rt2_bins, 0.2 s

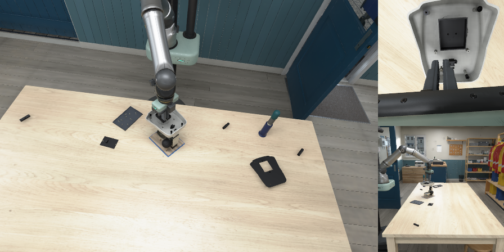R 636 84 1009, 0 -1 -100, -77 64 0, 6. Base. Camera 1219 159 1788, -57 4 -82, -7 99 9

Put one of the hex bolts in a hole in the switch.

0 131 133 125 128 128 184 255 128 128 128
